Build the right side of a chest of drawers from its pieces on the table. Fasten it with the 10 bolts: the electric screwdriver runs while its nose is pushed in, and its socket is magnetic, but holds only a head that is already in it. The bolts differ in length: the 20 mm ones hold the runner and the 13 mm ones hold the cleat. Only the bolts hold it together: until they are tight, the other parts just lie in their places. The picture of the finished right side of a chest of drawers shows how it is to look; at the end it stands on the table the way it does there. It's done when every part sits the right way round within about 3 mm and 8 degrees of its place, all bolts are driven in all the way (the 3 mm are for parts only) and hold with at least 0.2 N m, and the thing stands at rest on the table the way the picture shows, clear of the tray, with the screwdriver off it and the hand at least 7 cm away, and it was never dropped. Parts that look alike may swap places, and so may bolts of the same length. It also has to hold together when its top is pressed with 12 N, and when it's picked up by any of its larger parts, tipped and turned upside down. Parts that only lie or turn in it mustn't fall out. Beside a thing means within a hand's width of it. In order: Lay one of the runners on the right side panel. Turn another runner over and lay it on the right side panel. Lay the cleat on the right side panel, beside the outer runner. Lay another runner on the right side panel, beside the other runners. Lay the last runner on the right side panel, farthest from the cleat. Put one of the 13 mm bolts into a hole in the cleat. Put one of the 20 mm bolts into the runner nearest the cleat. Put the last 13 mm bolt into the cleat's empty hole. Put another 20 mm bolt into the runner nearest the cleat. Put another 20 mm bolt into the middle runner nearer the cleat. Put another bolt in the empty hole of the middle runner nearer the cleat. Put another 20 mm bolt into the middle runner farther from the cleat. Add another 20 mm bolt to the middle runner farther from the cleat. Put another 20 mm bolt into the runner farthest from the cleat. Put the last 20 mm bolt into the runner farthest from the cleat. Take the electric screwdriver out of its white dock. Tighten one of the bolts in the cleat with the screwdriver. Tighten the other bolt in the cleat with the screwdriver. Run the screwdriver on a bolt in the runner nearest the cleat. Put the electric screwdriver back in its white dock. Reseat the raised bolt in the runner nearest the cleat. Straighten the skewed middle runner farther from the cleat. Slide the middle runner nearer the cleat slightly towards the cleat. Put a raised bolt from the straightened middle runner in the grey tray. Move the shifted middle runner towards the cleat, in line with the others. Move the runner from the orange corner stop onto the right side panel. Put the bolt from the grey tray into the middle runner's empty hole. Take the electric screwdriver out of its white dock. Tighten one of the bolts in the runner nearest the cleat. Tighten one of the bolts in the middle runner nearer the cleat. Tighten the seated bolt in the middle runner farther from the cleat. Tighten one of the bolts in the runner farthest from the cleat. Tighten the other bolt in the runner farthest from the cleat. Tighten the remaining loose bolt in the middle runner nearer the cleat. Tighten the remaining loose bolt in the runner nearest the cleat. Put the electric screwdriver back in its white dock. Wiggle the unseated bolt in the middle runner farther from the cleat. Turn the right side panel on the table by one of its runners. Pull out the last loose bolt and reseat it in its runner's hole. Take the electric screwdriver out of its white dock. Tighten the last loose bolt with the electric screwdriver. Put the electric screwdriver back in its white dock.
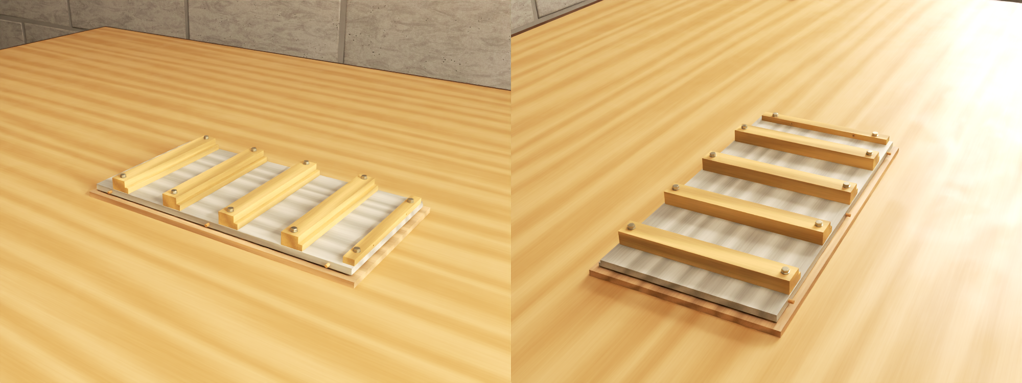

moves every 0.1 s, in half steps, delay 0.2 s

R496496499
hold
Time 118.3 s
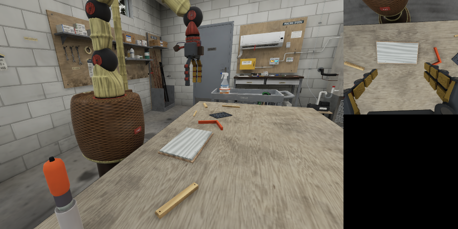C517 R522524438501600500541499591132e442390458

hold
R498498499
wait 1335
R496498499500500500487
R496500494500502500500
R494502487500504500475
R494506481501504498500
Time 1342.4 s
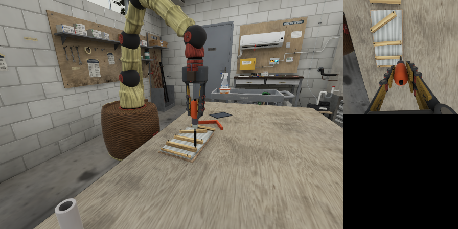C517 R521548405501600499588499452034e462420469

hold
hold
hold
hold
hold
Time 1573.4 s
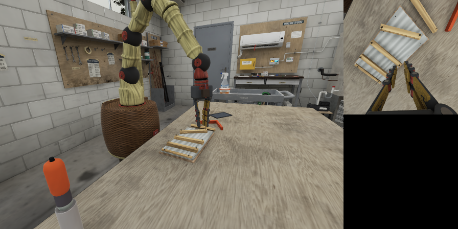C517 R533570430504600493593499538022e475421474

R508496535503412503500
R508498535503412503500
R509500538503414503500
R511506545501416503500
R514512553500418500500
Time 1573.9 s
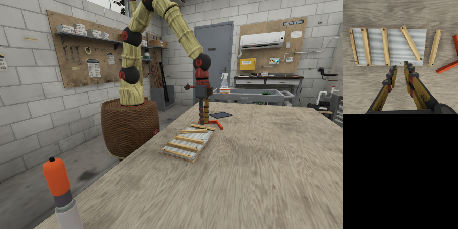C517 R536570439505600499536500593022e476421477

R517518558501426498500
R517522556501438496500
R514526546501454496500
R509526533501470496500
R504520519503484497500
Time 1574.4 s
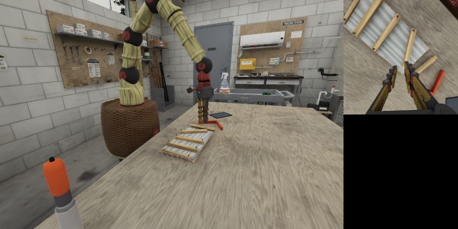C517 R541575454504600502463500593022e481423482

R500510504
R498502499
hold
hold
hold
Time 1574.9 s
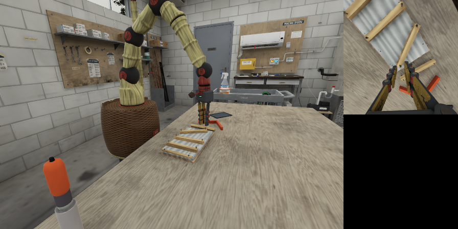C517 R542579457505600504454499589022e483425481

hold
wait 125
R498498499500500500495
R498502499
R498506499499500502492
R496514499
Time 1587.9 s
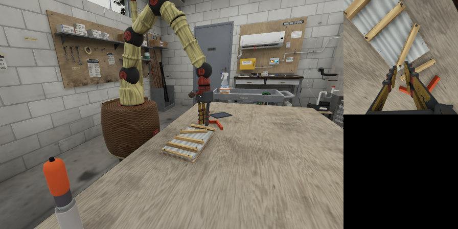C517 R542579457505600504454499589022e483425481

R497518497497500501500
R497518497
R498512499
R497508501500500500500
R498506499
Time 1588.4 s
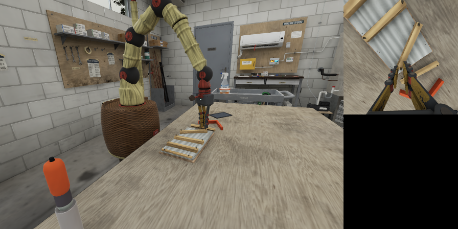C517 R542584457504600502454500589014e486427480

R498504499
R498502499500500500503
R498500499500500500503
R498498499500500500503
R498496499500500500503
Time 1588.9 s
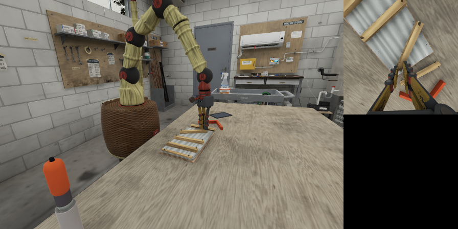C517 R542586457504600502454499589014e488429480

R498496499500500500503
R498498499501500498495
hold
R496496499500500500500
R496496499500500500506
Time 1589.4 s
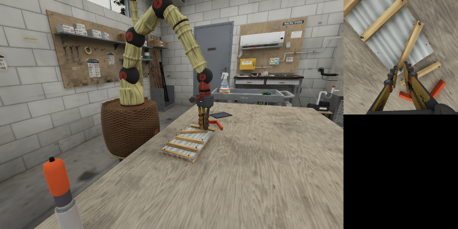C517 R542586457504600503454499589017e488429480

hold
R498498499
hold
hold
hold
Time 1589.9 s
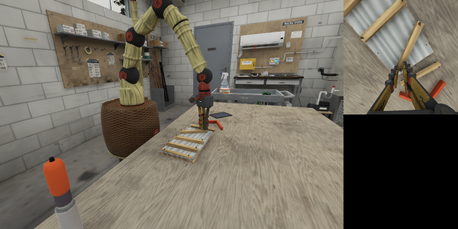C517 R542586457504600503454499589014e488429480

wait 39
R496498499
R496498500500500500493
hold
hold
hold
hold
hold
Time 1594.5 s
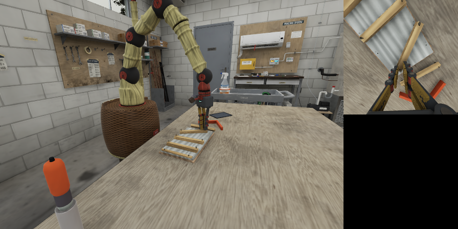C517 R542586457504600503454499589013e488429480

hold
R498496499500500500497
hold
hold
hold
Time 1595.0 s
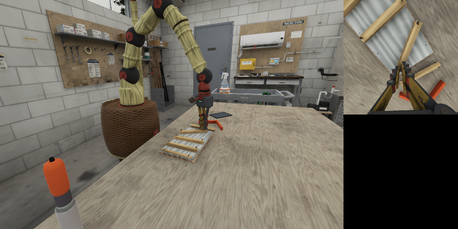C517 R542586457504600503454499589006e488429480

hold
hold
hold
hold
hold
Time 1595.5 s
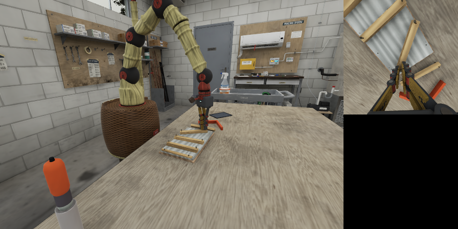C517 R542586457504600503454499589006e488429480

hold
hold
hold
hold
hold
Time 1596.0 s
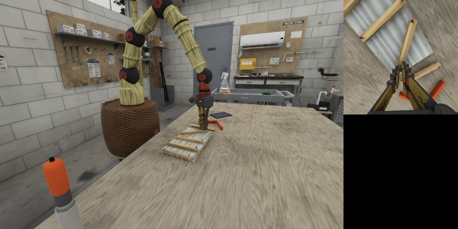C517 R542586457504600503454499589006e488429480

hold
hold
hold
hold
hold
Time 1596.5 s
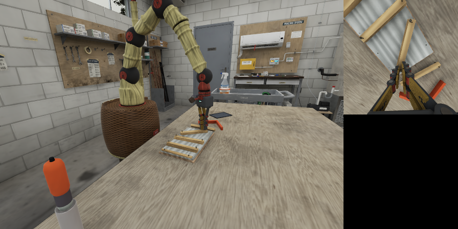C517 R542586457504600503454499589006e488429480

hold
hold
hold
hold
hold
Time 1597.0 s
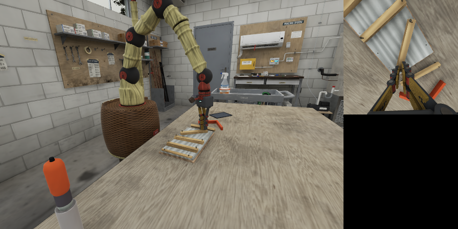C517 R542586457504600503454499589006e488429480

hold
hold
hold
hold
hold
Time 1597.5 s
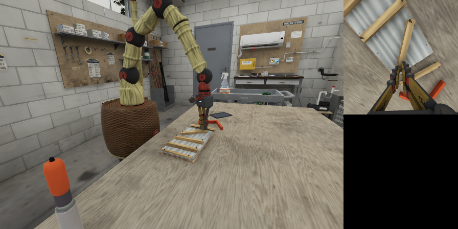C517 R542586457504600503454499589006e488429480

hold
hold
hold
hold
hold
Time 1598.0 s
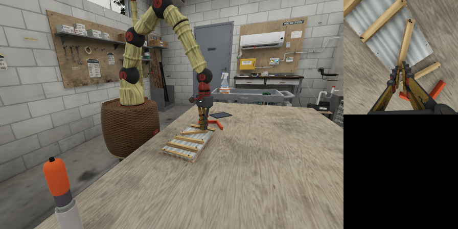C517 R542586457504600503454499589006e488429480

hold
hold
hold
hold
hold
hold
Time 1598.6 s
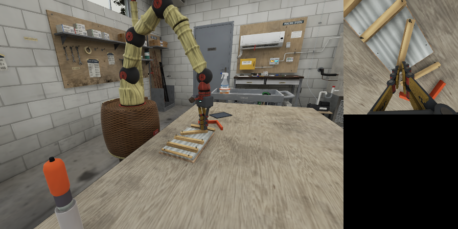C517 R542586457504600503454499589006e488429480

hold
hold
hold
hold
hold
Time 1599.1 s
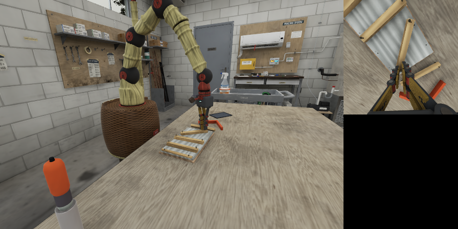C517 R542586457504600503454499589006e488429480

hold
hold
R498496499501500498500
R498496499502500494500
R496498499505500493500
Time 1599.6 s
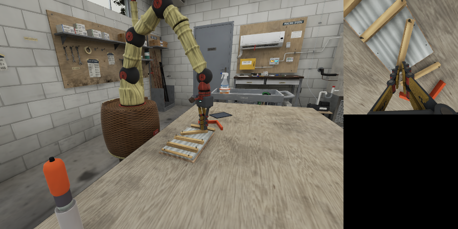C517 R542586457504600503454499589006e488429480

R496498500505500491500
R496498500505500491500
R494496500504500491500
R496496499504500491500
R496496499505500491500
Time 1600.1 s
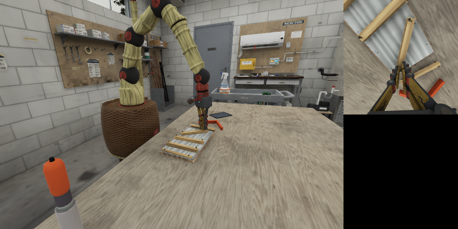C517 R542586457510599506454499589006e485428478

R498496499505500491500
R498496499504500491500e497500490
R498494499504500491500
R496494499505500491505
R496496499505500491500
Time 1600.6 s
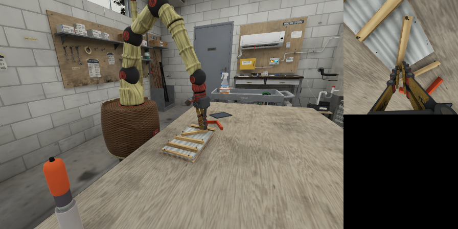C517 R542586457517598509454500589006e483428477

R498496499504500491500
R498496499503500493500
R498496499502500494500
hold
R498498499501500498500
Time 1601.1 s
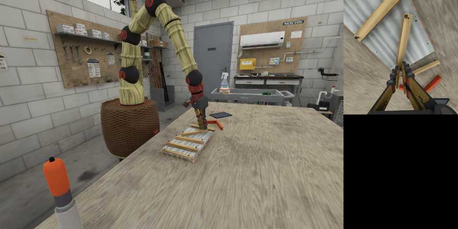C517 R541585457524596513454500589007e480428476

hold
hold
hold
hold
hold
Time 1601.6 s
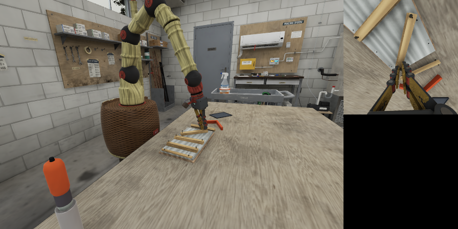C517 R541585456525596513454500589007e479428476

hold
hold
hold
hold
hold
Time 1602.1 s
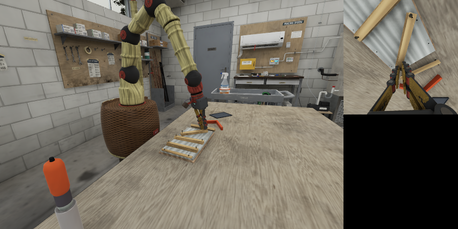C517 R541585456525596513454500589006e479428476

hold
hold
hold
hold
hold
hold
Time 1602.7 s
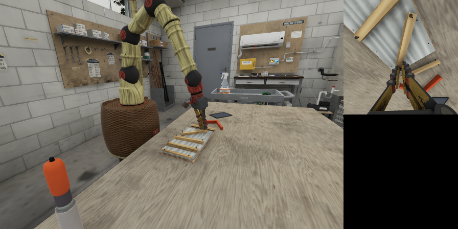C517 R541585456525596513454500589006e479428476

hold
hold
hold
hold
hold
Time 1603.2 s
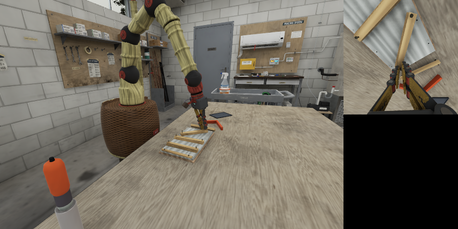C517 R541585456525596513454500589006e479428476

hold
hold
hold
hold
hold
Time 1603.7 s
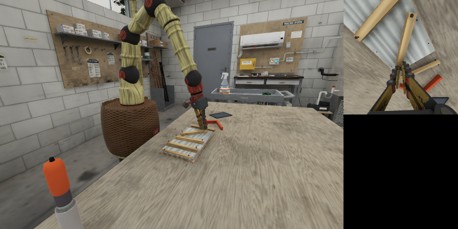C517 R541585456525596513454500589006e479428476

hold
hold
hold
hold
hold
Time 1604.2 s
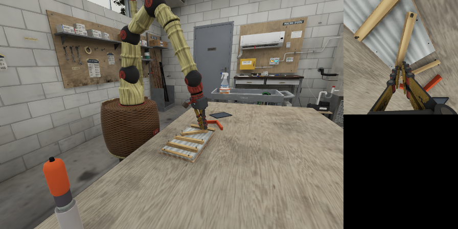C517 R541585456525596513454500589006e479428476

hold
hold
hold
hold
hold
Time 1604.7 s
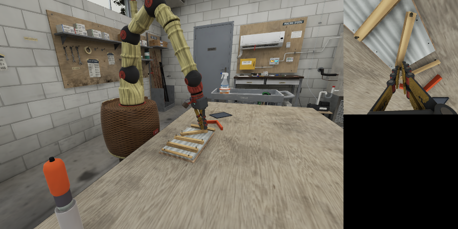C517 R541585456525596513454500589006e479428476

hold
R497496501500500500506
hold
hold
R498498499
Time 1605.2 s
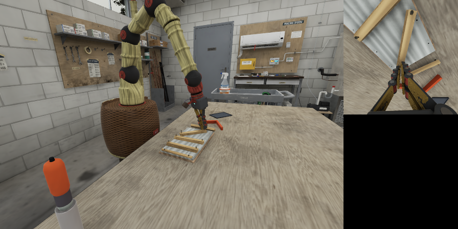C517 R541585456525596513454500589001e479428476

hold
hold
hold
hold
hold
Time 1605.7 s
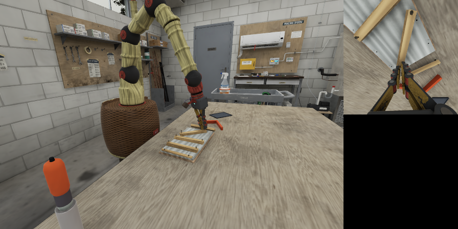C517 R541585456525596513454500589003e479428476

hold
hold
hold
hold
hold
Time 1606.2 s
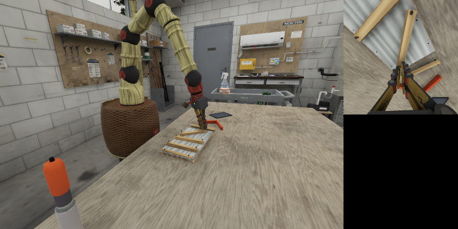C517 R541585456525596513454500589003e479428476

hold
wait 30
R498496499500500500513
hold
hold
R496498500
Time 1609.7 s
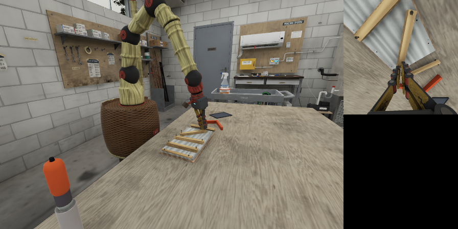C517 R541585456525596513454500589003e479428476

hold
hold
hold
hold
R500496500
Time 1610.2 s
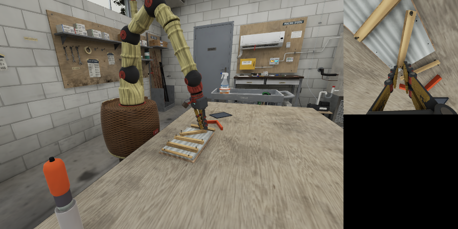C517 R541585456525596513454500589016e479428476

R498494499
R497490501500500500505
R496488500499500502500
R498486499498500506500
R500490500496500511500
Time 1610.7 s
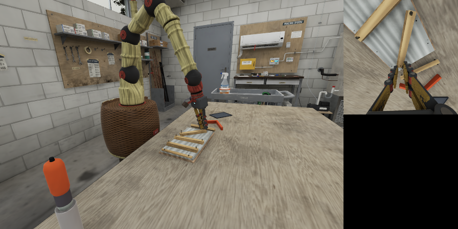C517 R541584456525596513454500589016e479427476

R501496503492500516505
R501500503490500520500
R499498502490500520500
R500498500489500517497
R498496499491500514500
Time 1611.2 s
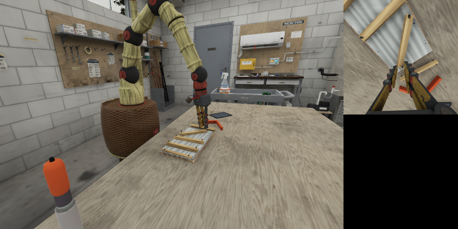C517 R542583457510599507454499589021e485426478

hold
R498496499499500502507
hold
hold
hold
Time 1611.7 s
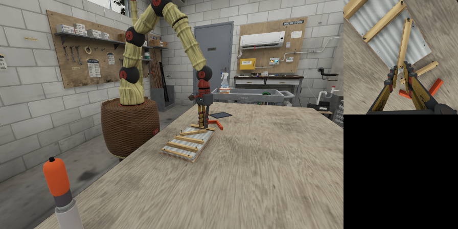C517 R542583457504600503454500589017e487426480

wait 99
R498498499500500500503
R496498500
R493500502500500500496
R490500503
R489500502
R491502501
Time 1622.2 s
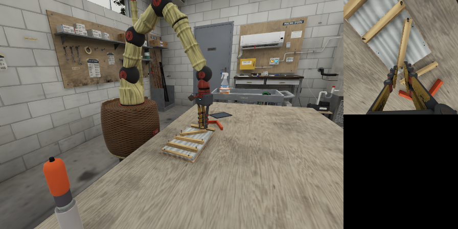C517 R541584457504600503454499589020e487426480

R496504500
R497504501
R497504501
R497504501
R498502499
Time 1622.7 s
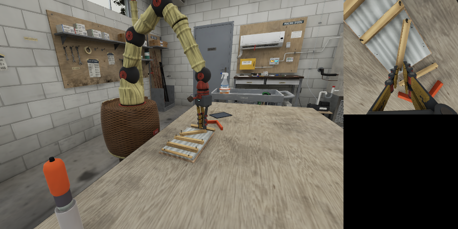C517 R540585457504600503454499589014e487427480

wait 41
R498498499
hold
R498500499500500500487
hold
hold
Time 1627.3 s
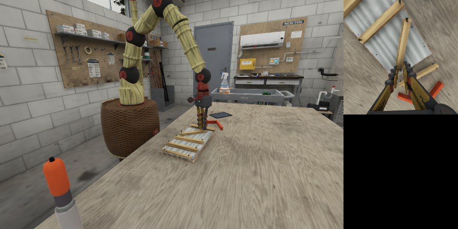C517 R540586458504600503454499589014e488427480

hold
hold
hold
hold
hold
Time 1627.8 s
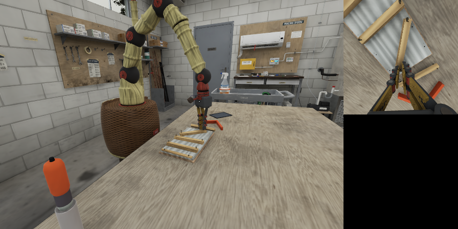C517 R540586457504600502454499589007e488428480

hold
hold
hold
hold
hold
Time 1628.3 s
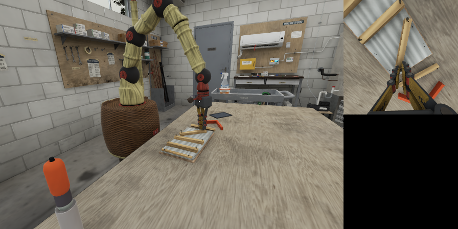C517 R540586457504600502454499589006e488428480

hold
hold
hold
hold
hold
hold
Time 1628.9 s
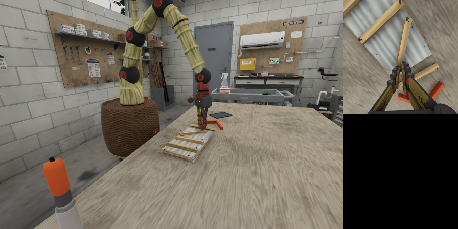C517 R540586457504600502454500589006e488428480

hold
hold
hold
hold
hold
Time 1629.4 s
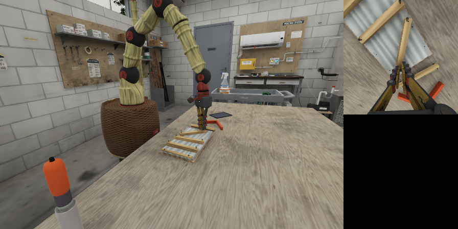C517 R540586457504600503454499589006e488428480

hold
hold
hold
hold
hold
